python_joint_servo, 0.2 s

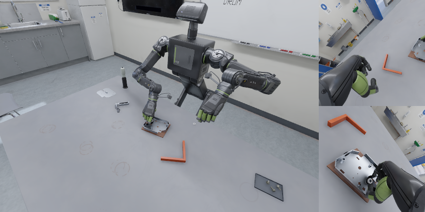R joints 49 13 -70 96 22 -77 46, 482 48 24, 3 -6 -100, 90 43 0, 13, tips 17 27 106, 17 67 108, 6 44 74, -10 40 66, -22 39 59. L joints 52 79 -36 112 77 -74 20, 460 381 239, -1 0 -100, -99 15 1, 14, tips 17 -26 107, 17 -68 107, 6 -44 74, -10 -40 66, -21 -39 59. Torso joints 380. Base. Camera 978 539 714, -59 -50 -63, -66 75 2
right.servo_j([0.862, 0.224, -1.225, 1.671, 0.379, -1.344, 0.799])
right.gripper.move(0.013)
right.move_thumb(0.017, 0.027, 0.106)
right.move_index(0.017, 0.067, 0.108)
right.move_middle(0.006, 0.044, 0.074)
right.move_ring(-0.010, 0.040, 0.066)
right.move_little(-0.022, 0.039, 0.059)
left.servo_j([0.903, 1.375, -0.620, 1.952, 1.337, -1.295, 0.358])
left.gripper.move(0.014)
left.move_thumb(0.017, -0.026, 0.107)
left.move_index(0.017, -0.068, 0.107)
left.move_middle(0.006, -0.044, 0.074)
left.move_ring(-0.010, -0.040, 0.066)
left.move_little(-0.021, -0.039, 0.059)
torso.move(0.380)
base.move(0.000, 0.000, 0.000)

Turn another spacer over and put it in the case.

right.servo_j([0.883, 0.223, -1.207, 1.697, 0.401, -1.383, 0.794])
right.move_ring(-0.010, 0.041, 0.065)
right.move_little(-0.021, 0.039, 0.059)
left.servo_j([0.903, 1.376, -0.620, 1.952, 1.337, -1.294, 0.357])
left.move_little(-0.021, -0.039, 0.058)
